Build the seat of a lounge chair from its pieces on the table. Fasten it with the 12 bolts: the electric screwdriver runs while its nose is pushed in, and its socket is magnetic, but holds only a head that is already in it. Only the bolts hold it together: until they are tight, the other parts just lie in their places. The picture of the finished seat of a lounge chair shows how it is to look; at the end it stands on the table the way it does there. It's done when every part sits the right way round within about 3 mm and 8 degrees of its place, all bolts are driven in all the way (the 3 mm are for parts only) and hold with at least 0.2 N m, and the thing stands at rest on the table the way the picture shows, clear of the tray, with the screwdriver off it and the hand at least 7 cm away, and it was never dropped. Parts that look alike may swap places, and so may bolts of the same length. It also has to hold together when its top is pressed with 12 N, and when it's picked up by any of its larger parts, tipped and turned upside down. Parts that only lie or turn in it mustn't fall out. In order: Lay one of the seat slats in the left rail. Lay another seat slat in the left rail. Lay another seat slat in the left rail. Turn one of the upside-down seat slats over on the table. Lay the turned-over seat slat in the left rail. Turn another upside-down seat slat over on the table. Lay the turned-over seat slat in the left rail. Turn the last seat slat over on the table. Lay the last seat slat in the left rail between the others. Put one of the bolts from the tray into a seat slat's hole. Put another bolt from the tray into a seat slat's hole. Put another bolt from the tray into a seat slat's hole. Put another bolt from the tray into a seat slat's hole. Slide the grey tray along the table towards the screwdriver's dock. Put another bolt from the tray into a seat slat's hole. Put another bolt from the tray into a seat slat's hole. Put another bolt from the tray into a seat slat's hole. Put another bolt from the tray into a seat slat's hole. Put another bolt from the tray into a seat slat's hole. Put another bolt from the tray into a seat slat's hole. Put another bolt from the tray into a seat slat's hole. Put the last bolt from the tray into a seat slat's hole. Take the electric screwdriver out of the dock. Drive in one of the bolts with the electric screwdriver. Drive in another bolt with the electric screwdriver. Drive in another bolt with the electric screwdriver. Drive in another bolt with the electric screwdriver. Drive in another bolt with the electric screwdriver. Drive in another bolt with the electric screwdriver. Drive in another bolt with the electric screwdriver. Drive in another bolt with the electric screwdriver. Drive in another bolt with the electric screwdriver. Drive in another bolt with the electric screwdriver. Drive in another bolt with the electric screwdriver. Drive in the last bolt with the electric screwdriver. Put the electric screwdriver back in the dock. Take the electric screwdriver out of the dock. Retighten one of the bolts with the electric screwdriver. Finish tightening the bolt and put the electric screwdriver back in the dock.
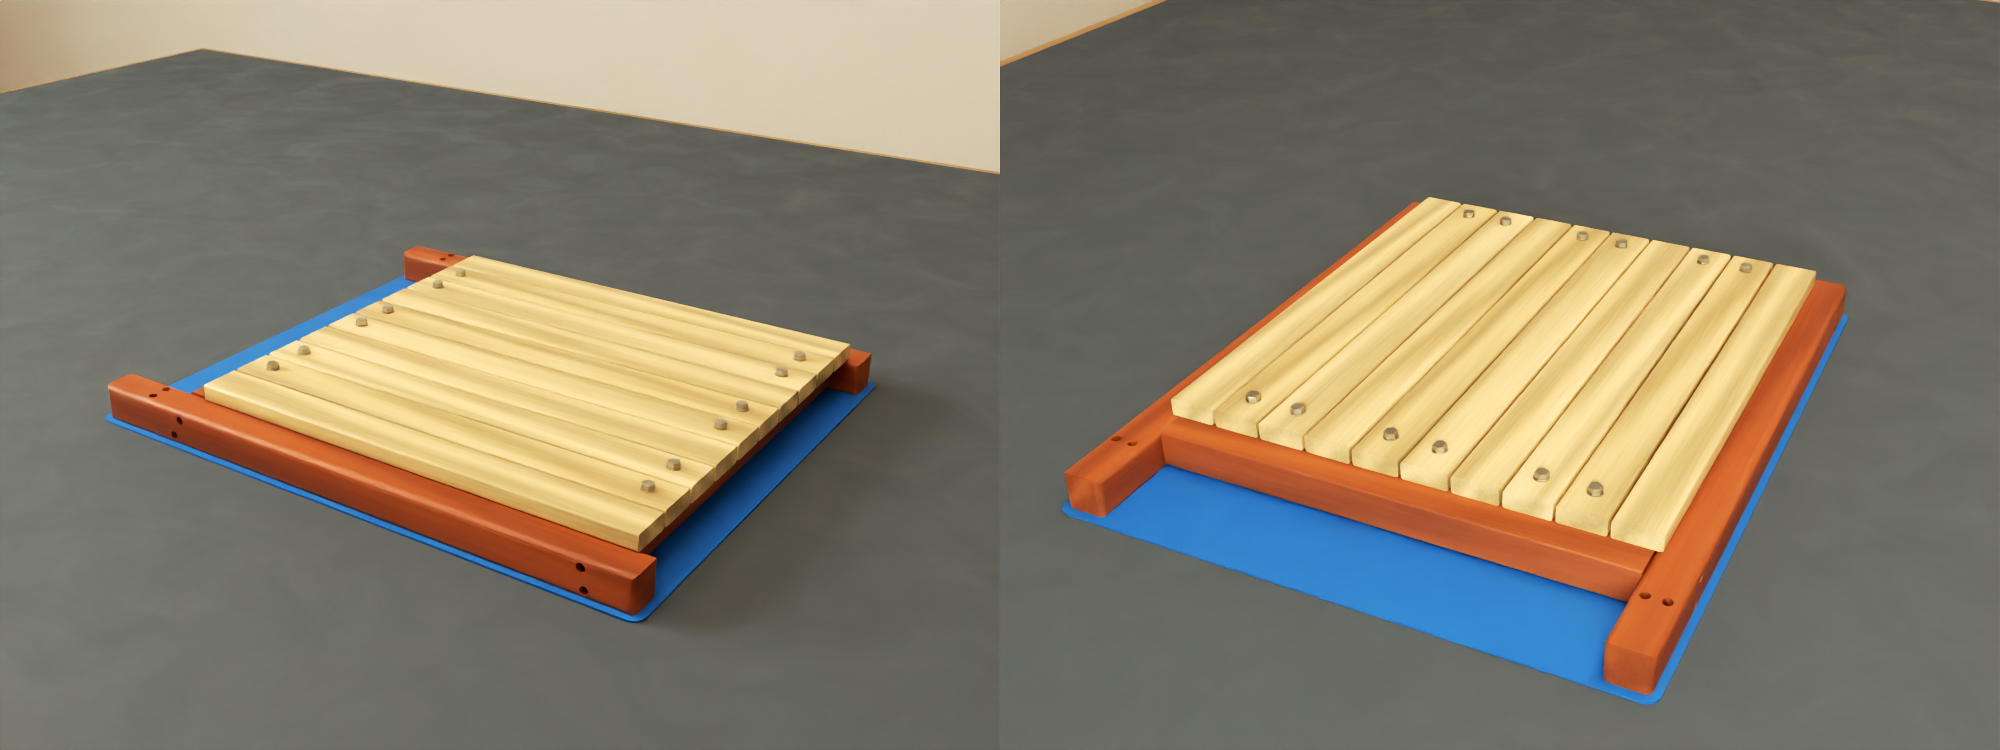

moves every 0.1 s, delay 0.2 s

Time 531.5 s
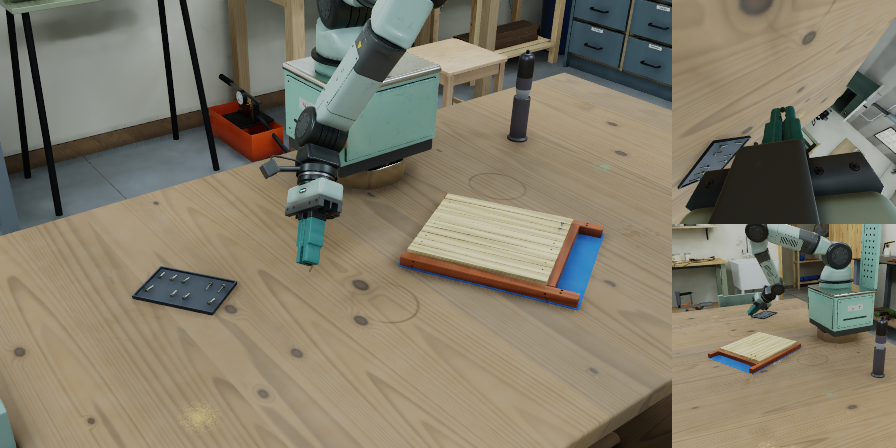C530 R488675526491569428560446441006e532563562

R541497508505511486500e505477514
R540498508505512486500
R542498509506512486500
R543497510506512486500
R543497509506513486500
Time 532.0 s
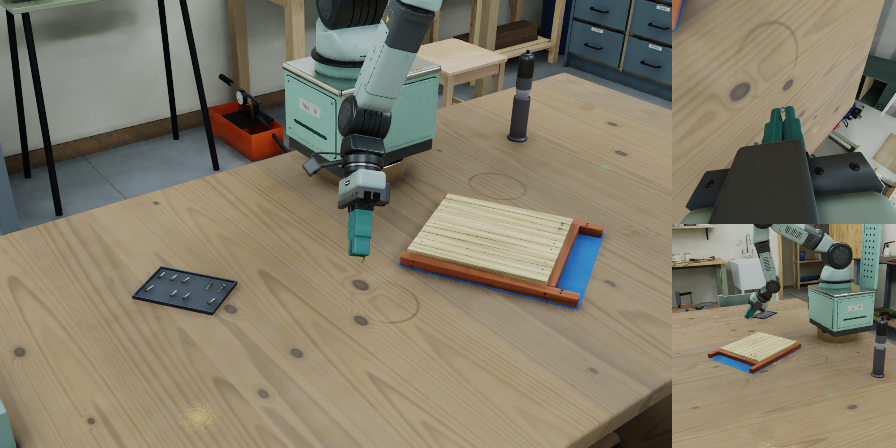C530 R509673530496576435531439427006e536551569

R542498509506513486500
R540499509506512487500
R540498510506512487500
R541498511506513487500
R541499512507513488500
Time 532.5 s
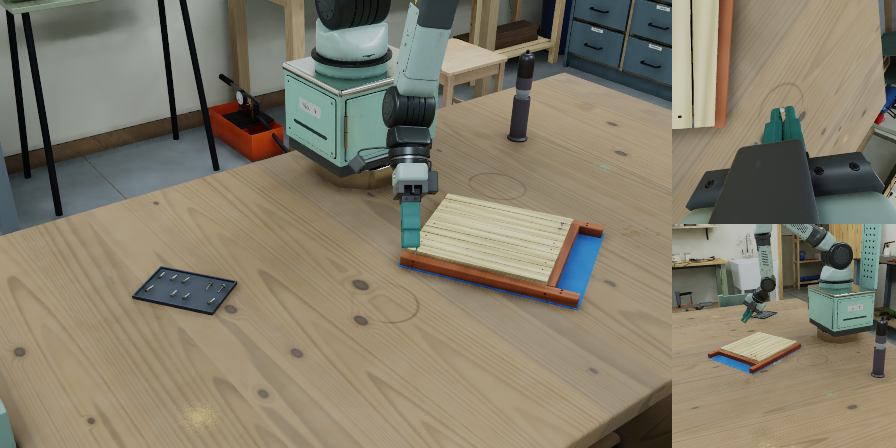C530 R533672535502583444496444417006e541542578

R541500512507513488500e506494509
R540500512507514489500
R540500512507514489500
R541500514508514489500
R539500513508514489500
